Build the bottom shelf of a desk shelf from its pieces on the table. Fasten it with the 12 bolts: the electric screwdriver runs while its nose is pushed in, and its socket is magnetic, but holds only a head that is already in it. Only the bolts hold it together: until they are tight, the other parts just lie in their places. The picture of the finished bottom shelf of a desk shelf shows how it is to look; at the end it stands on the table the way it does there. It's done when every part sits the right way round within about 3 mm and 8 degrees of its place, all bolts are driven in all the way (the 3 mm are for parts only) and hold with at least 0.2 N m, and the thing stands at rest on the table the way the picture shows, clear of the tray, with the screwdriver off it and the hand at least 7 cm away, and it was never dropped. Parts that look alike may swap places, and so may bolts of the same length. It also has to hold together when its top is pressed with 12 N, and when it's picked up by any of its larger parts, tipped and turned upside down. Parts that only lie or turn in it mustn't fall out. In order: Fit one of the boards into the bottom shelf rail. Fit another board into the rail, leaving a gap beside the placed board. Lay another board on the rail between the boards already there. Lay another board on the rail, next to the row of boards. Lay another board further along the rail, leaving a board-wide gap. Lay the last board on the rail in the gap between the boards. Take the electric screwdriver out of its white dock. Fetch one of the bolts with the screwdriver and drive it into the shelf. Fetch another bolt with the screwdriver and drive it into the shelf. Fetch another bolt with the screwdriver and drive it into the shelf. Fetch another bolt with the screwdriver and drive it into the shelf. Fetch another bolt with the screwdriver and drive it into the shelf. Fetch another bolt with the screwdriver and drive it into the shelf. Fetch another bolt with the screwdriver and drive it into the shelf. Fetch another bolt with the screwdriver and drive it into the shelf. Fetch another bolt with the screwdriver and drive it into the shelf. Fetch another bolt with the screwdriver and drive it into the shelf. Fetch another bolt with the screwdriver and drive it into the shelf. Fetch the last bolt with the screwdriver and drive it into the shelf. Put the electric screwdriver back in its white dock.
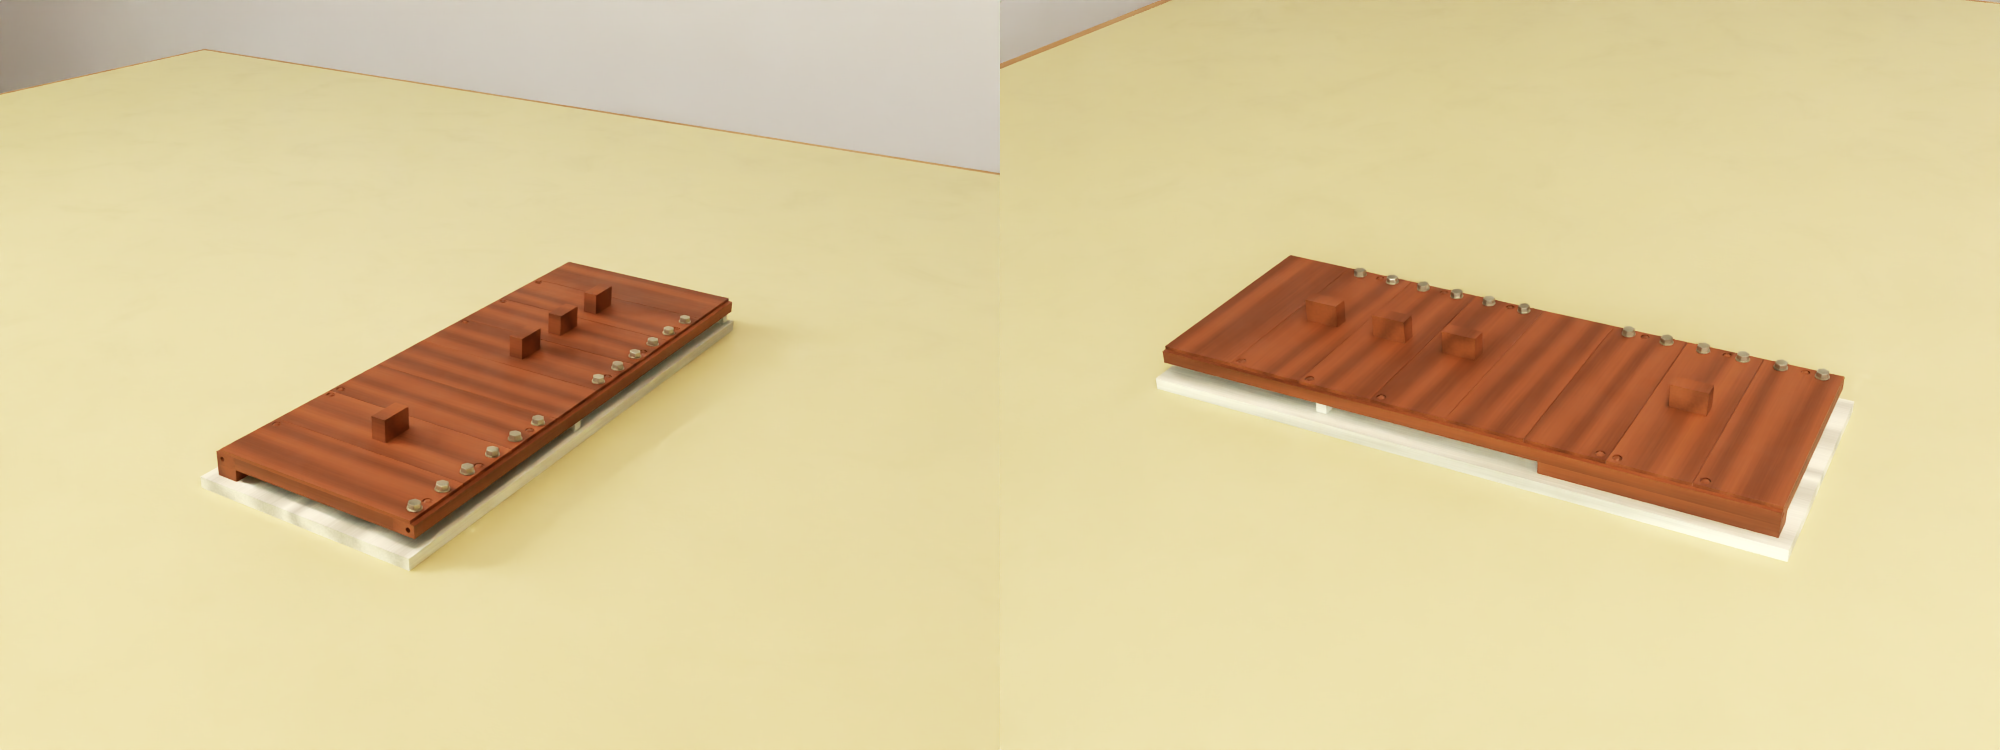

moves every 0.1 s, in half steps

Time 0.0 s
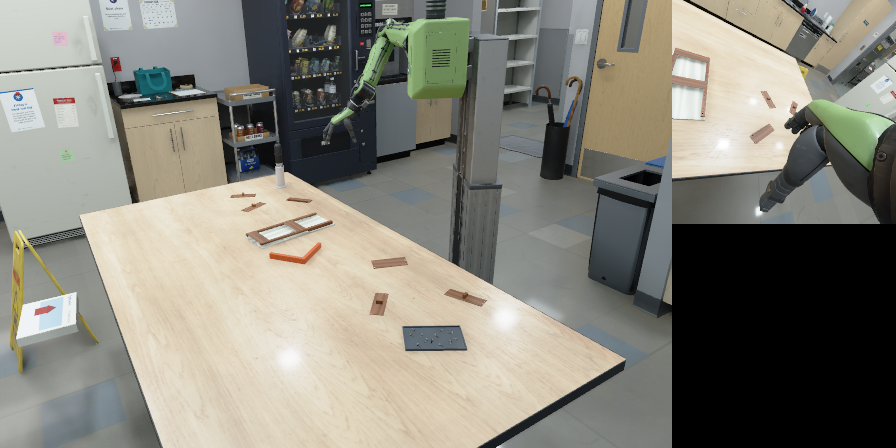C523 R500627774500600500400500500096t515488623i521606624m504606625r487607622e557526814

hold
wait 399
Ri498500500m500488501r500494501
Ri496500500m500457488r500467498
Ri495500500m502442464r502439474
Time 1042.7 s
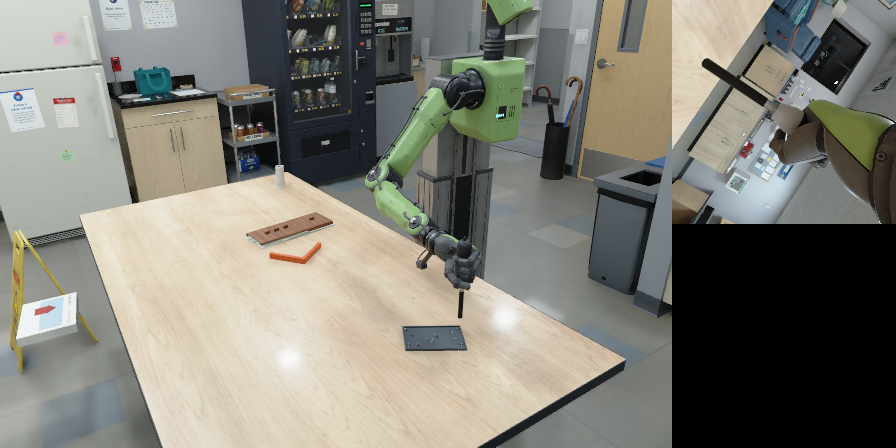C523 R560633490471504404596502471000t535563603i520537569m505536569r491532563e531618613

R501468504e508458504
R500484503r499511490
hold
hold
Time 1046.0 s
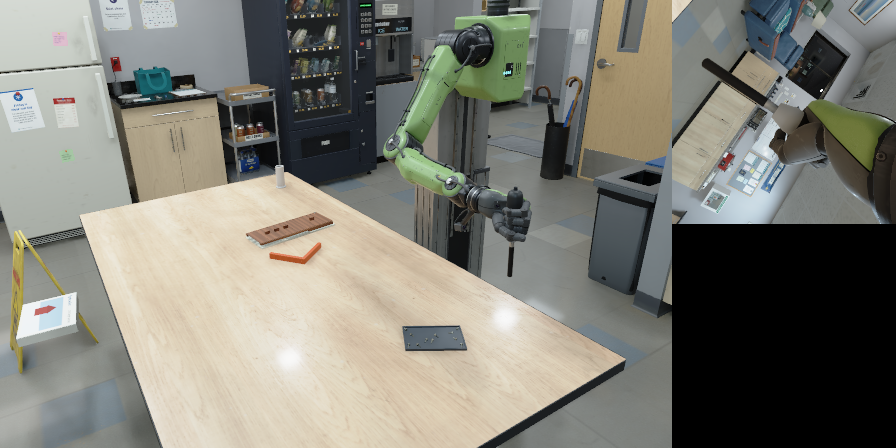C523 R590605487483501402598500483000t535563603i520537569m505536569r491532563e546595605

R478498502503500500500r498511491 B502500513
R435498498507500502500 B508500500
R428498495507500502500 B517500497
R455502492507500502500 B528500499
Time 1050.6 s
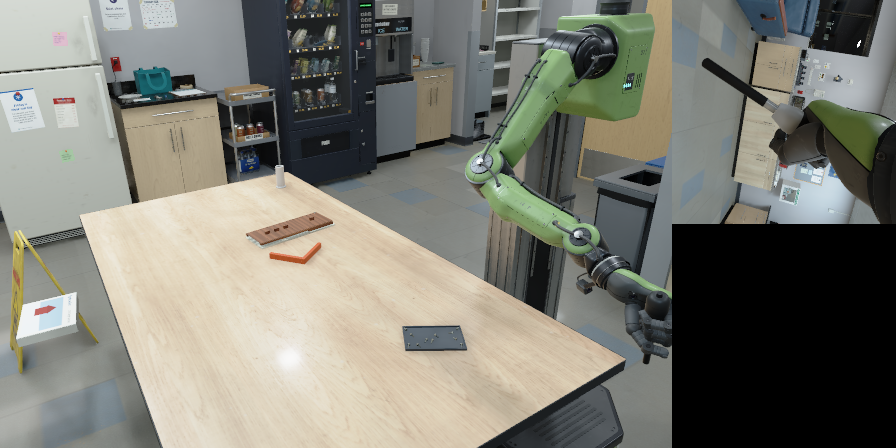C523 R617628416465547419590492456000t535563603i520537569m506536569r491532563e583588529

R463540531525524486500
R465538533525526486500m499510488
R466536534522526486500r498511491
R466534534522528486500
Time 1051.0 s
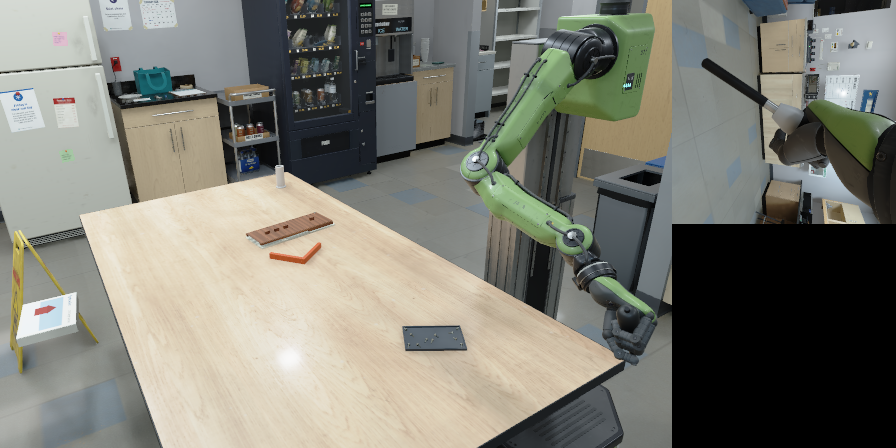C523 R609637422457563435579492439000t535563603i520536569m505536569r491532563e581587531

R464534535520528487500
R464534538520530487500
R464532538517530486500
R465530537516532488500
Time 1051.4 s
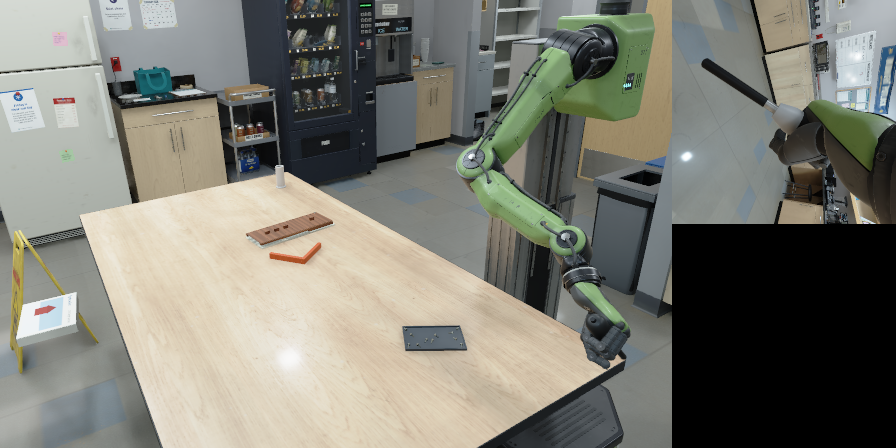C523 R602644429452573452565493424000t535563603i520536569m505536569r490532563e579587533

R464530538516532488500m500510488
R465528540514532489500i501508488
R464526541513534490500r499511491
R464524541513534490500
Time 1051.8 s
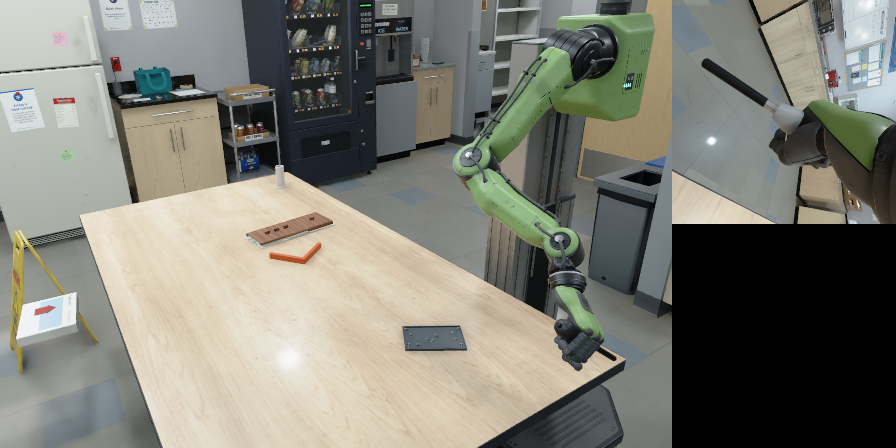C523 R593651439448581474542497409000t535563603i520536569m505536569r490532563e577586535

R463524544511534491500
R463524544509536493500r500511491
R465520543509536493500
R466520544508536494500m501510488
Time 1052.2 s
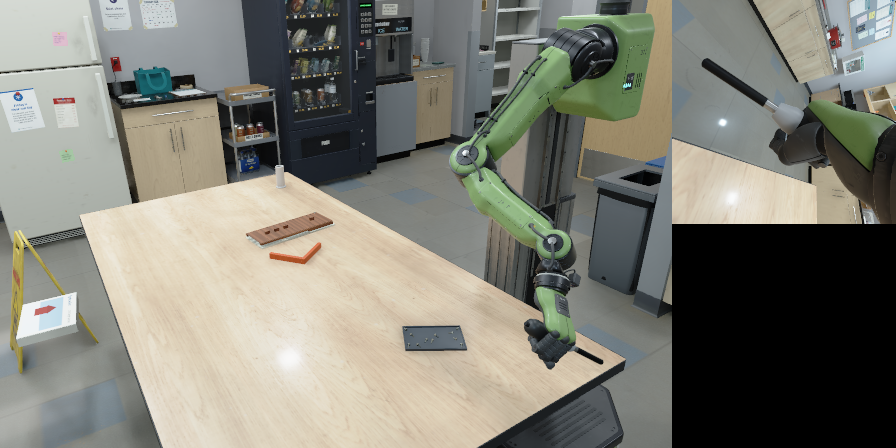C523 R586655447448585490520501402000t535563603i520537569m505536569r491532563e575585537

R466518544506536495500
R465518543504536495500
R466518544504536495500
R466518544503536498500
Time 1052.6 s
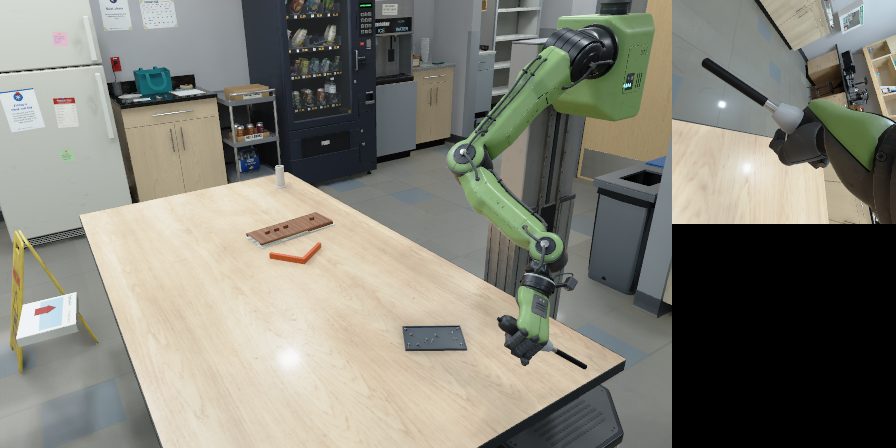C523 R577660458451587507491503400000t535563603i520537569m506536569r491532563e574585539

R464516545502536499500m500510488
R466514547502538499500
R467514549500538500500
R468514550498536501500r499511491
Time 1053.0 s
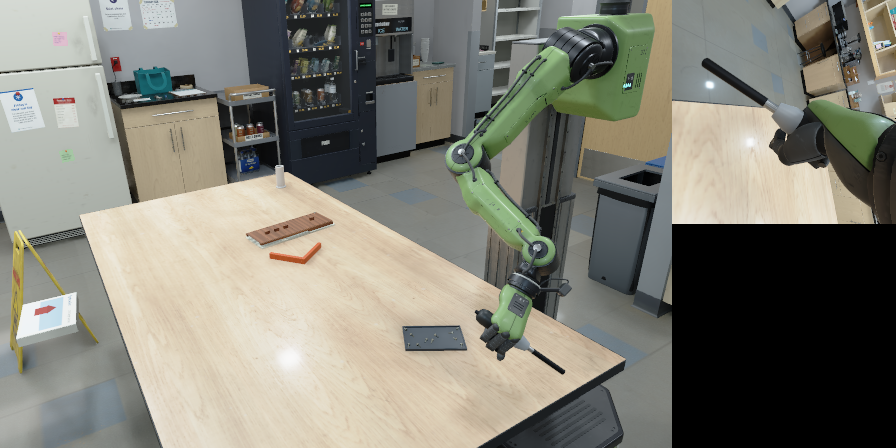C523 R570663468455587520464503407000t535563603i520537569m506536569r491532563e574585541

R465514550498536501500
R466514551498536504500
R466512551498536504500
R468512553496536505500m499510488
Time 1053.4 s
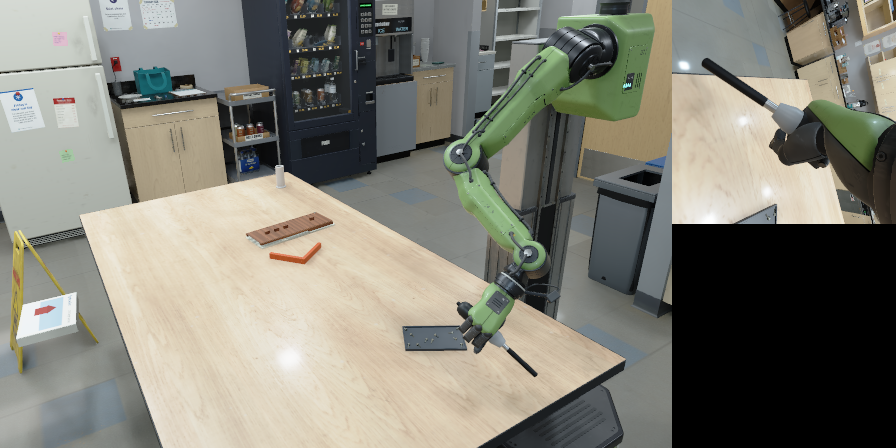C523 R562666480459586530441500419000t535563603i520537569m506536569r491532563e573585544

R467512556495536506500
R469512557496536508500r498511491
R468510560497536510500
R469512562496536511500
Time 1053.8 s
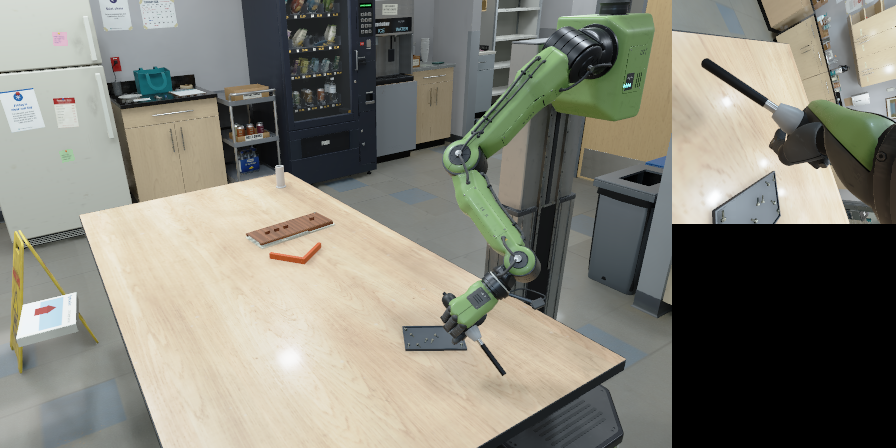C523 R556669492462584538422493437000t535563603i520537569m505536569r490532563e573587547

R472510565496534511500
R473510566494534512500m500510488
R476510570495534514500
R475512572497534515500
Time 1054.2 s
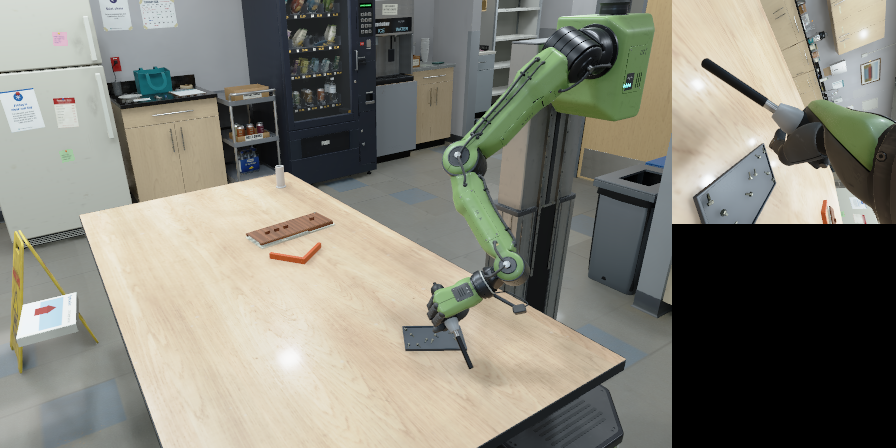C523 R550671507464582544410483459000t535563603i520537569m505536569r490532563e574588551

R478512576497534515500r499511491
R479514580498532517500
R482514585498532517500
R484514591499532518500m501510488r500511491
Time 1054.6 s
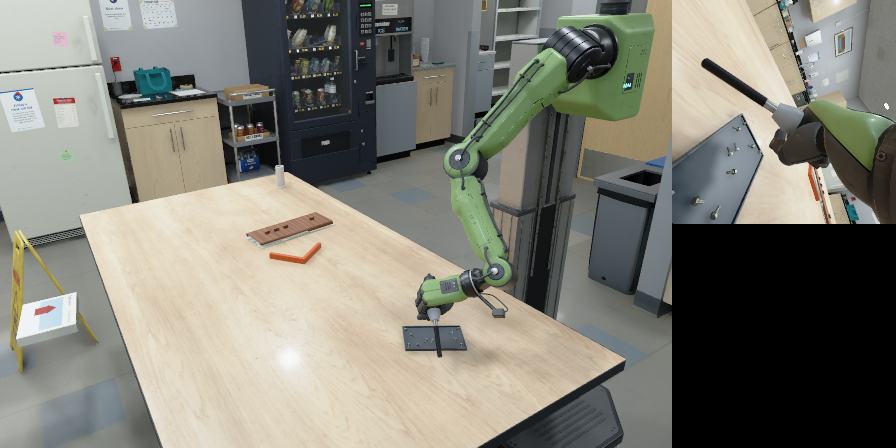C523 R546674524466579551406471482000t535563603i520537569m505536569r490532563e576591556

R488514595499530518500
R491514596502528519500
R495510582502524516500
R499508561501518512500
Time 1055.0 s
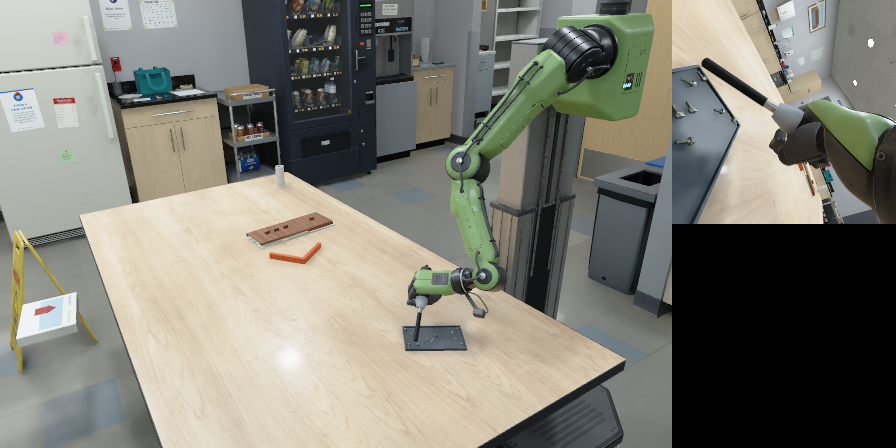C523 R544677541466575557408460498000t535563603i520537569m506536569r491532563e579593562

R501504534501510507500m500510488
hold
hold
hold
R502500499497500500500
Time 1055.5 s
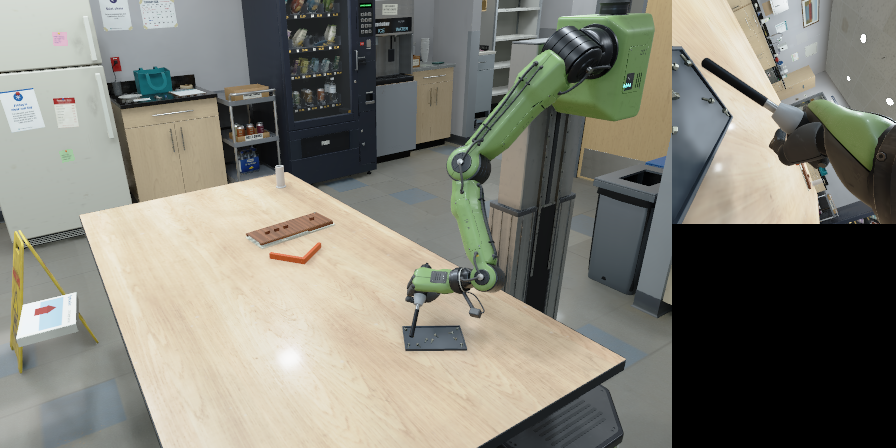C523 R544677546466573559410457501000t535563603i520537569m506536569r491532563e580594563

Ri502508488
R503500500r499511490
hold
Rm499510488
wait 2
Rr498511491
hold
Ri501508488
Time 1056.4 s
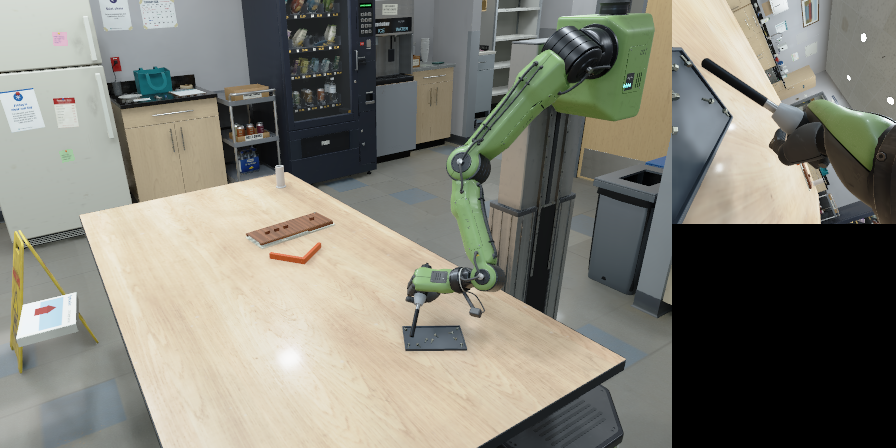C523 R544677546466574559410457502000t535563603i520537569m505536569r490532563e580594563

hold
Rm500510488
hold
hold
Rr499512491
hold
hold
hold
hold
Rm501510488r500511491
hold
hold
hold
hold
Rm500510488
hold
Rr499511491
hold
hold
Rm499510488
hold
hold
Ri501508488r498511490
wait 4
Rm500510488
hold
hold
Rr499512491
hold
Rm501510488
hold
Rr500511491
hold
hold
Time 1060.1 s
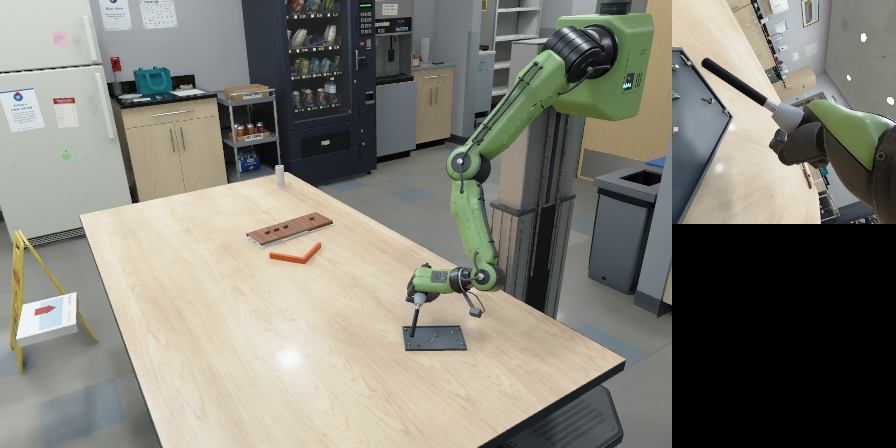C523 R544677546466574559410457502000t535563603i520537569m505536569r491532563e580594563

hold
Rm500510488
hold
hold
Rr499511491
hold
Rm499510488
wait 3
Rr498511491
hold
hold
Rm500510488
hold
hold
Rr499511491
hold
Rm501510488
hold
Rr500511491
hold
hold
R498502501498498497500
R494508505496494495500m500510488
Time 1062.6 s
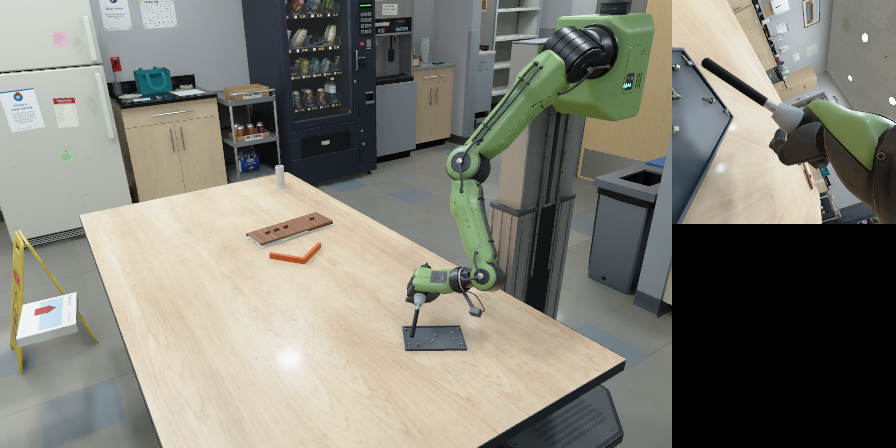C523 R543678546466574558409458501000t535563603i520537569m506536569r491532563e580594564

R491512507497494492500
R495514506
R498514504498500497500
R501514504498502497500
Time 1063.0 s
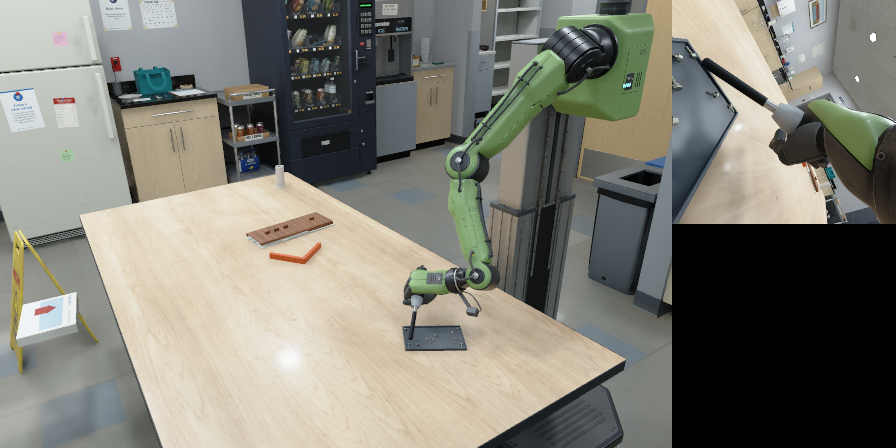C523 R542681547468576556408461500000t535563603i520537569m506536569r491532563e579594565

R501512504m499510488r499511490
R501508502
R500506497
R499506496499500498500
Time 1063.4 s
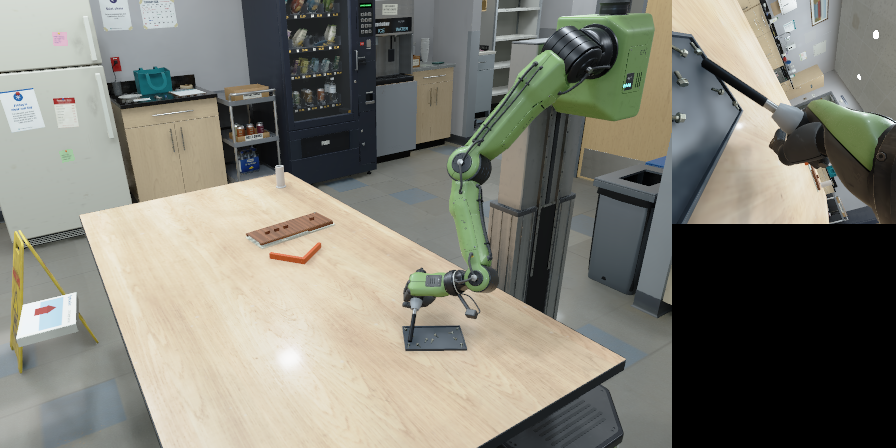C523 R542682548469576556407462500000t535563603i520537569m505536569r491532563e580595564

R501504494
R501502494
hold
Rr498511491
Rm500510488
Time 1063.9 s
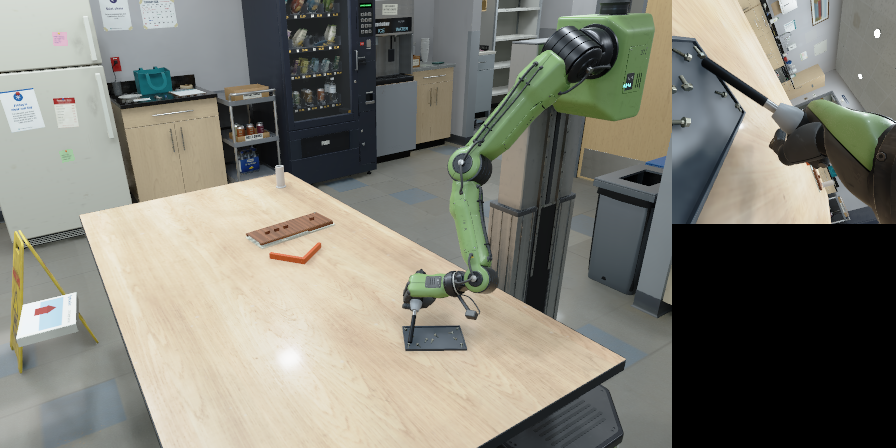C523 R541683547469577556407462501000t535563603i520537569m505536569r491532563e581595563

R502500499
hold
hold
hold
Ri501508489
Rr499511491
Rm501510488
hold
Rr500511491
hold
hold
Rm500510488
hold
hold
hold
Ri502507488
Rr499511490
Rm499510488
hold
hold
hold
hold
Ri501508488r498511491
hold
hold
Rm500510488
hold
hold
hold
Rr499511490
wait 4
Ri501507488r500512491
hold
hold
Rm501510488
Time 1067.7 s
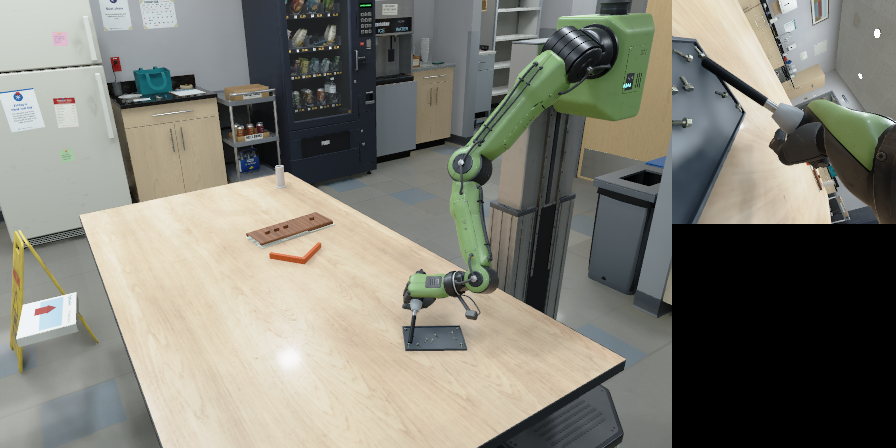C523 R542683546469577556407462501000t535563603i520537569m506536569r491532563e581595563

hold
hold
Rm500510488r499511490
hold
hold
hold
hold
Rr498511491
hold
Rm499510488
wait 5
Rm500510488
Rr499511490
hold
hold
hold
hold
Rr500512491
hold
hold
Ri500507488
R502496499501502502500
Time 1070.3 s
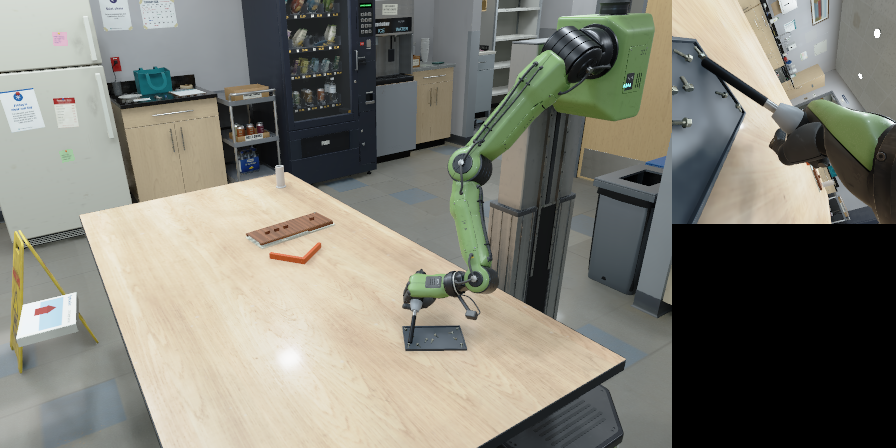C523 R542683546469577556407462501000t535563603i520537569m505536569r491532563e581595563

R503492498
R504492495501502502500m501510488
R502496496r499511490
R501498494i501507488
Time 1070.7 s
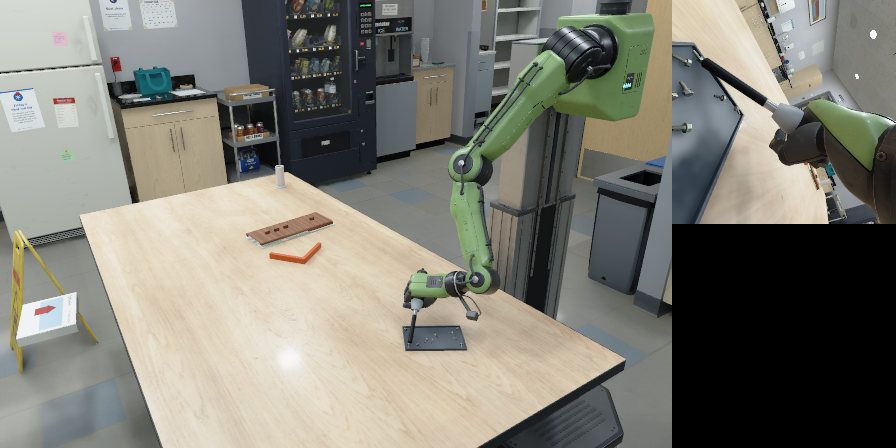C523 R542682546469576557408461501000t535563603i519537569m506536569r491532563e581595563

hold
R499500496m500510488
hold
R499500496
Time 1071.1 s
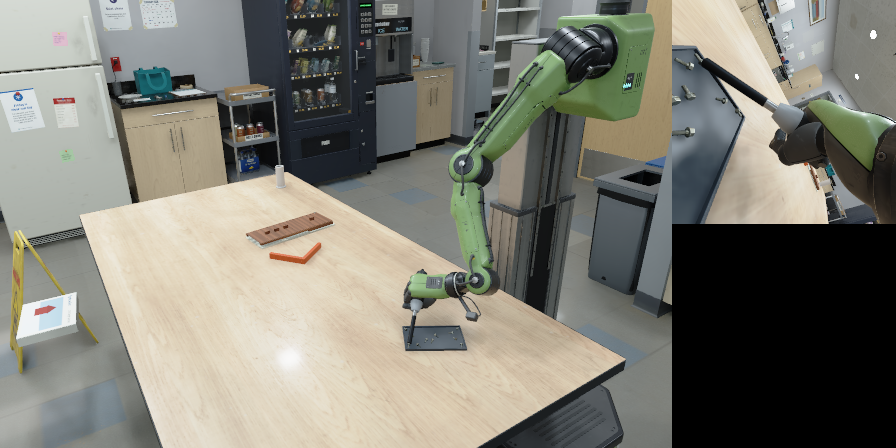C523 R542682545469576557408461501000t535563603i520537569m506536569r491532563e581595562

hold
R501500494r498511491
R501500494i501507488
R501500494
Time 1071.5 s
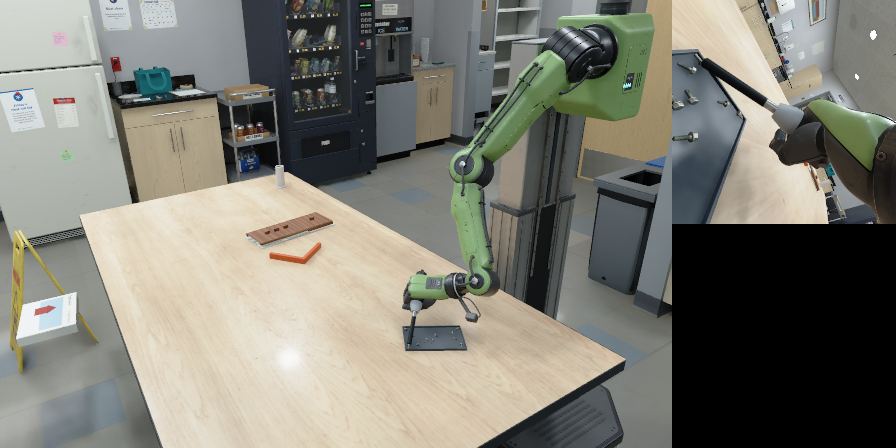C523 R541682544469576557408461501000t535563603i520537569m506536569r490532563e581595561

R500502497
hold
R501504502m500510488
R500504500i502507488
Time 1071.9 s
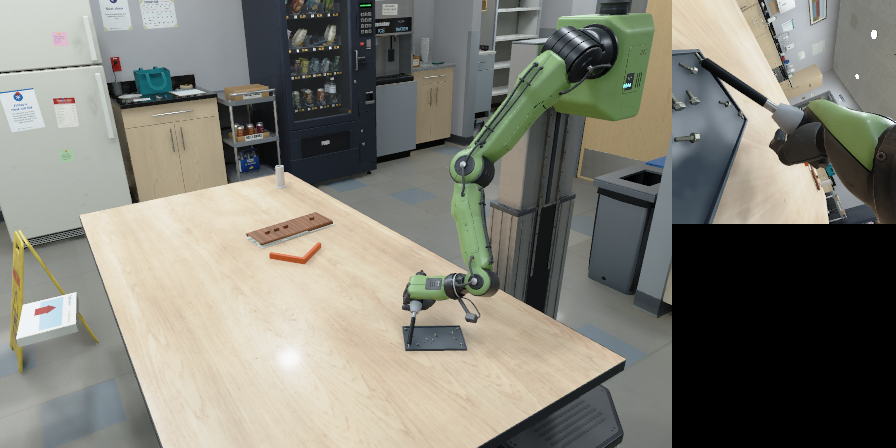C523 R541682544469576557408461501000t535563603i520537569m506536569r490532563e582595561

R500504500
Rr499511491
R502502499
Rm499510488
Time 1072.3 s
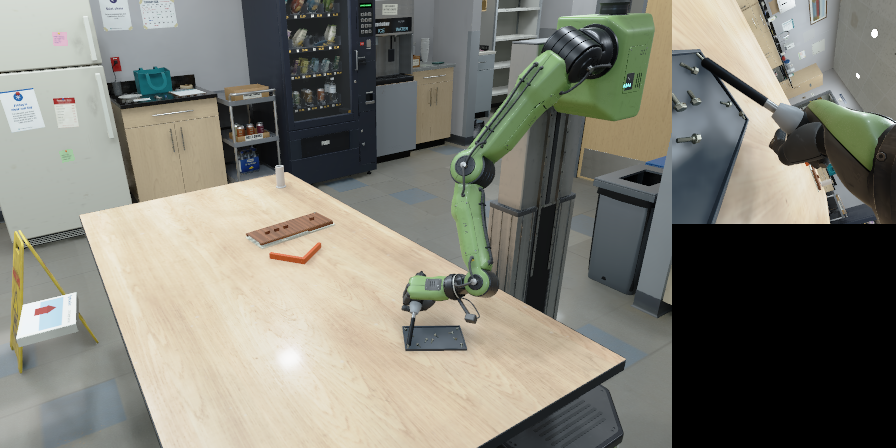C523 R541683544469576557408461502000t535563603i520537569m506536569r491532563e582596561

hold
R500500497r500511491
R500498497
Rm500510488
R500498497i501507488
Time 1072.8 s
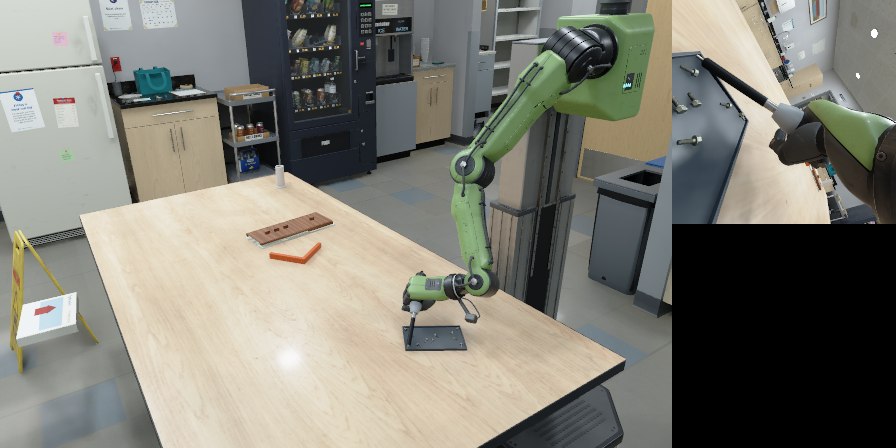C523 R541682544469577556408461502000t535563603i520537569m505536569r491532563e582596560

R502498499
R502496499
hold
R500498497
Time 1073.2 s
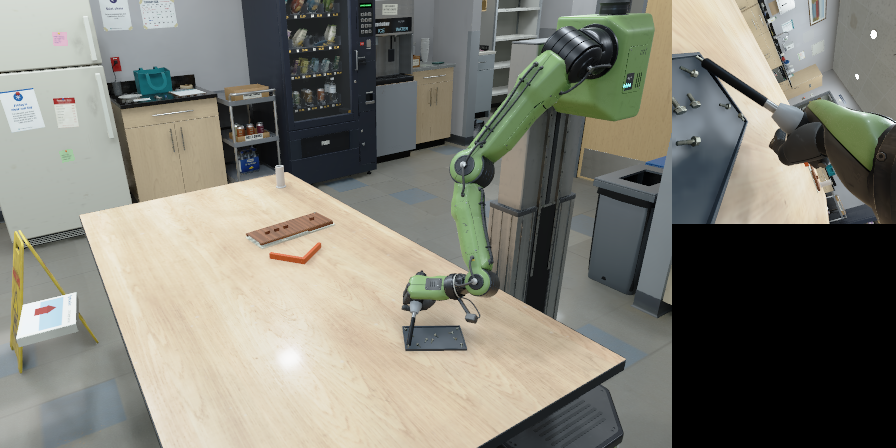C523 R541682543469576557408461501000t535563603i520537569m505536569r491532563e581595560

R502498496r499511491
R503496498500500500500
hold
hold
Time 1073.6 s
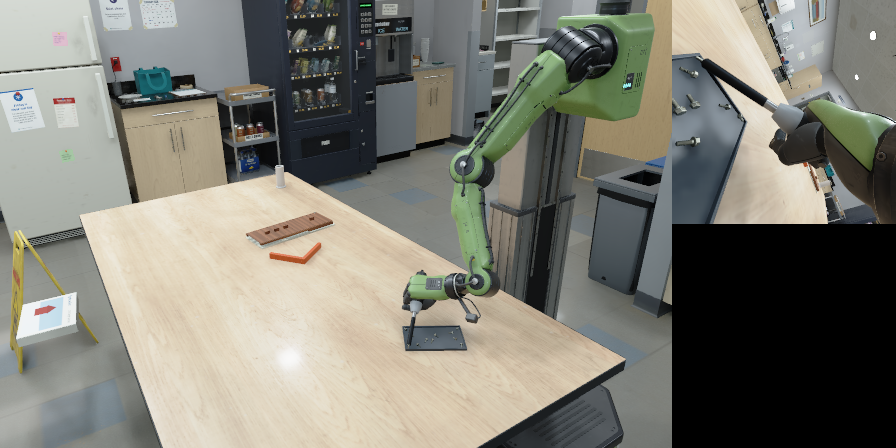C523 R541681543468576557408461501000t535563603i520537569m505536569r491532563e581595560

R500500500
R501500502
R502500503
R504498505m501510488
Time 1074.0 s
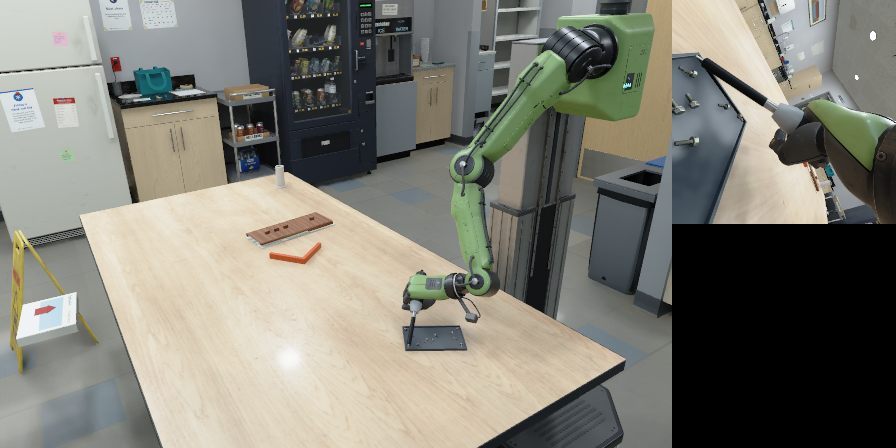C523 R541681543468576557408461501000t535563603i520537569m505536569r491532563e581595561

R502498506
R503496508r498511491
R503494508498500501500
R505494506i500507487m500510488
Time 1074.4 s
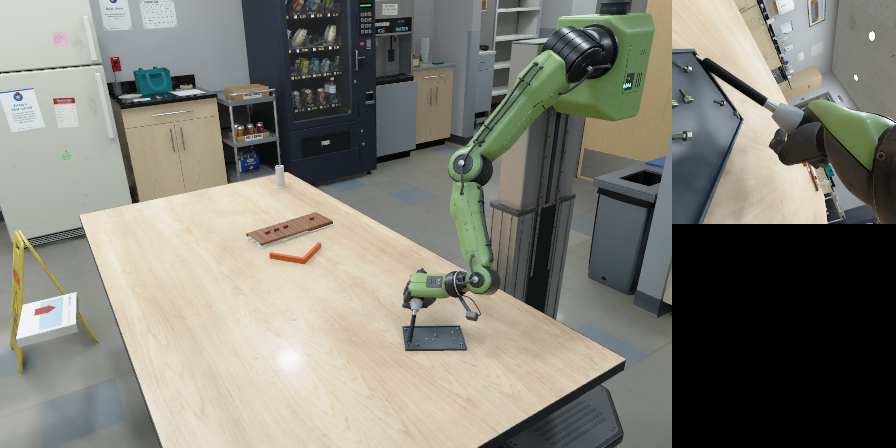C523 R541681545468576557408460501000t535563603i520537569m506536569r491532563e580595562

R504494505
R502494503500500500500
hold
hold
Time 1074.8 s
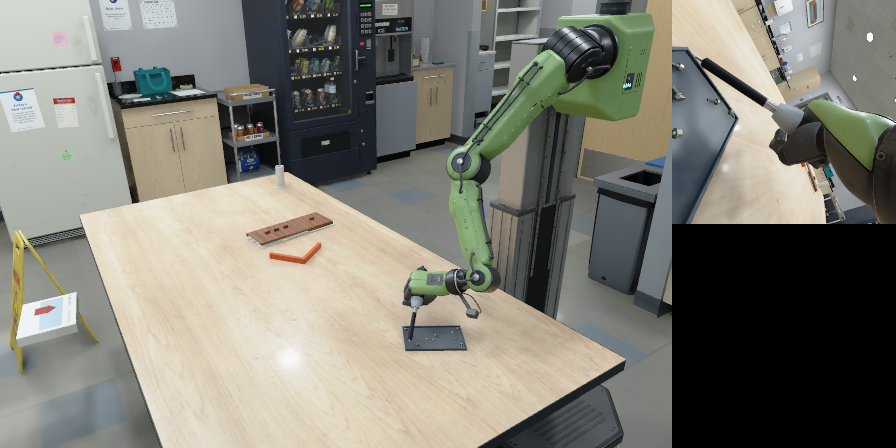C523 R541680546467575557409460500000t535563603i519536569m506536569r490532563e580594563

Ri501507488m500510488r499511491
R503500500
hold
hold
Rr500511491
hold
hold
Ri502507488
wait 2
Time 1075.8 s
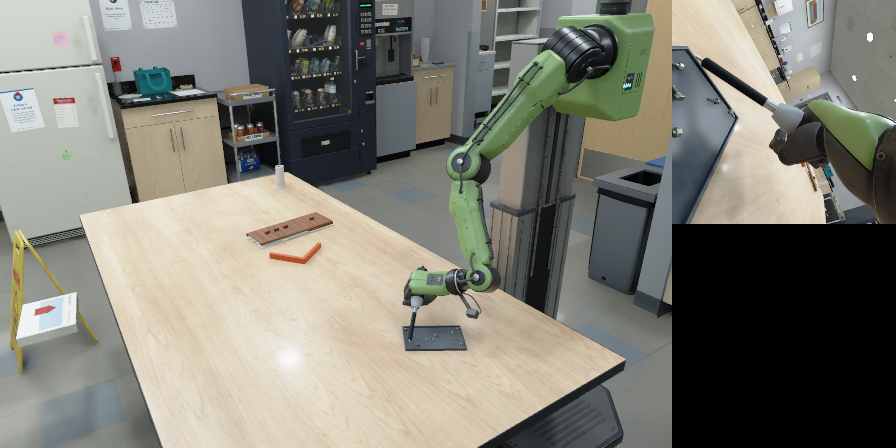C523 R542680546467575557409460500000t535563603i520536569m506536569r491532563e580594563

hold
hold
Rm499510488
hold
Rr499511490
Ri501508488
hold
hold
Rm500510488
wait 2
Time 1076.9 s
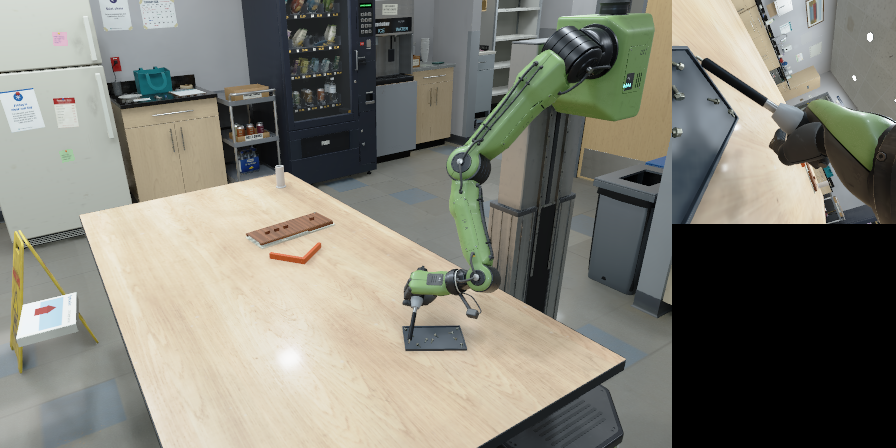C523 R542680546467575557409460500000t535563603i520537569m505536569r491532563e580594563

hold
hold
Rr498512491
hold
hold
hold
hold
Rm501510488
hold
Rr499511491
hold
hold
Rm500510488
hold
hold
hold
Rr500511491
Ri501508488
hold
hold
Rm499510488
hold
hold
hold
Rr499511491
hold
Rm500510488
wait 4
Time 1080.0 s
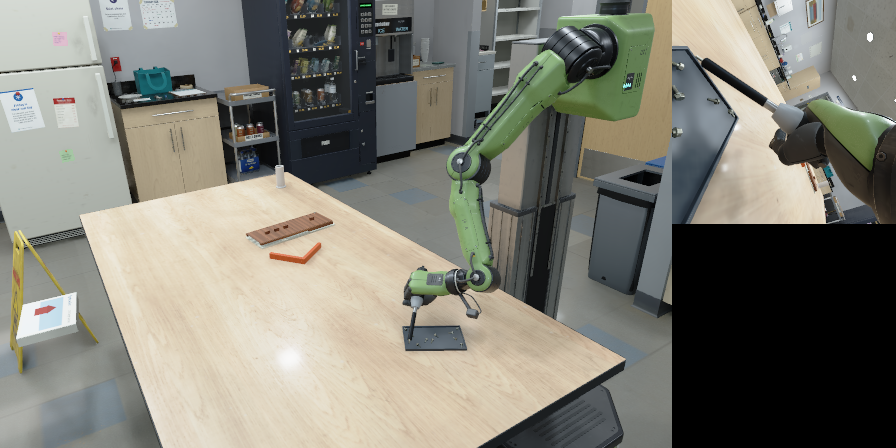C523 R542680546467575557409460500000t535563603i520537569m505536569r491532563e580594563

Rr498511490
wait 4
Rm501510488
hold
Rr499512491
hold
hold
hold
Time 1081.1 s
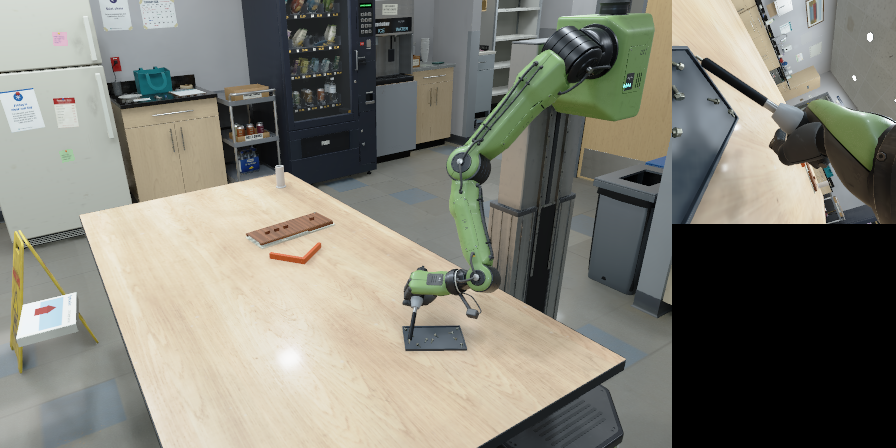C523 R542680546467575557409460500000t535563603i520537569m506536569r491532563e580594563

Rm500510488r499511491
hold
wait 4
Rr500511491
hold
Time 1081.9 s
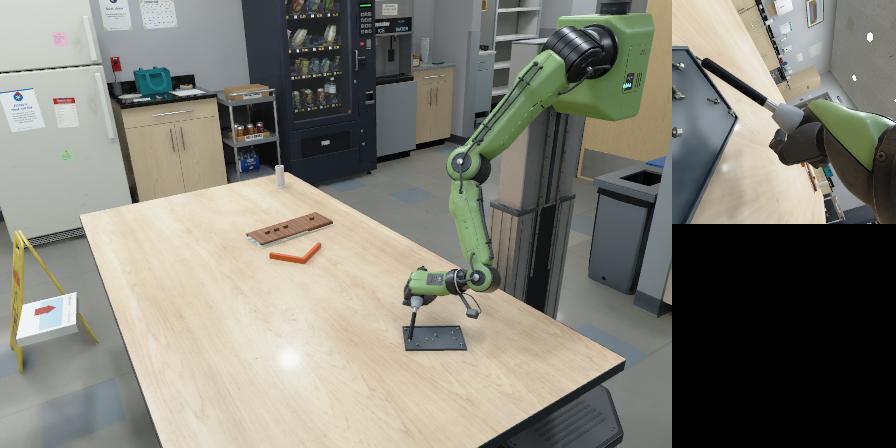C523 R542680546467575557409460500000t535563603i520537569m506536569r491532563e580594563

Rm499510488
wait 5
Rr499511490
Rm500510488
hold
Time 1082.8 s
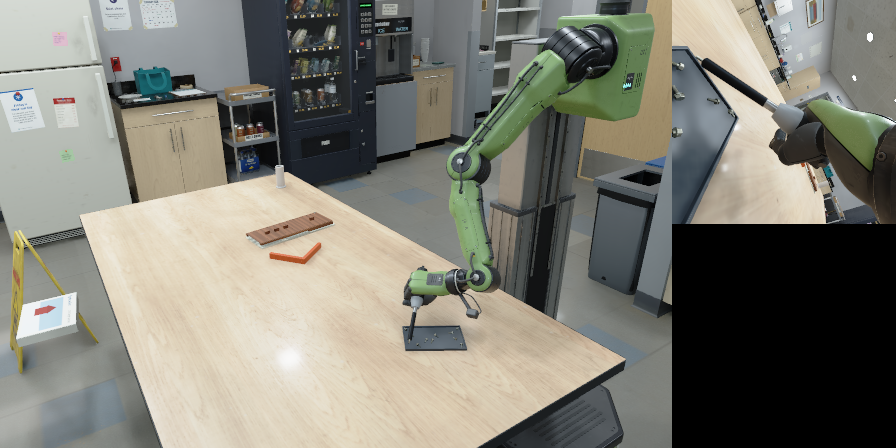C523 R542680546467575557409460500000t535563603i520537569m505536569r491532563e580594563

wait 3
R500496500500500500500
R500486500500498503500
R500478500500498503500r498511491
R499474498501496504500
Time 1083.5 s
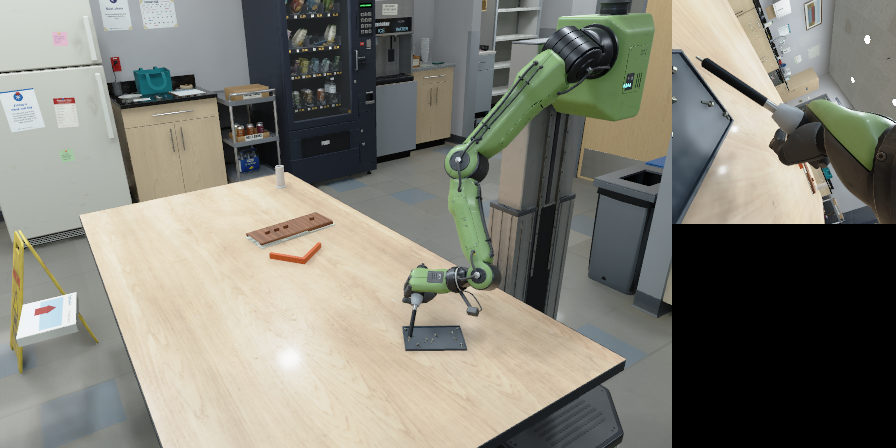C523 R541677546465574557409458499000t535563603i520537569m505536569r491532563e578593564

R499474498
R500476500501498504500m501510488
R499482493500496500500
R497490477498490494500
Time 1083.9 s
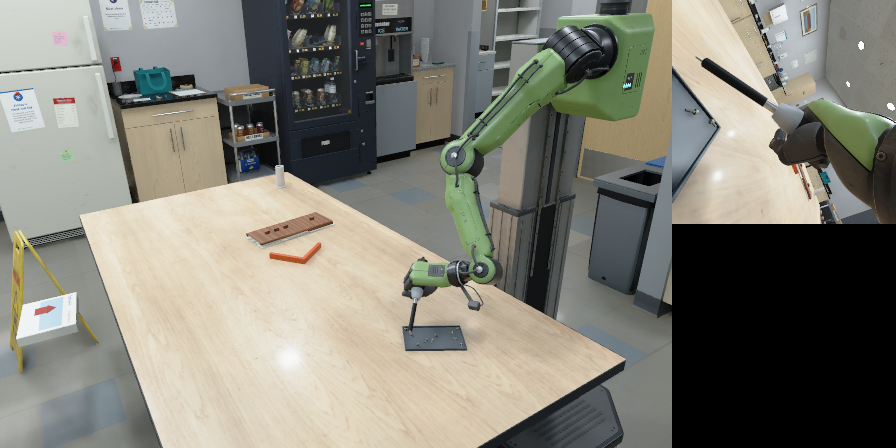C523 R541672545462573557410456496000t535563603i520537569m506536569r490532563e576590565

R497498457499484488500r499512491
R499502440498476481500
R500504432498470478500
R503504432498468478500
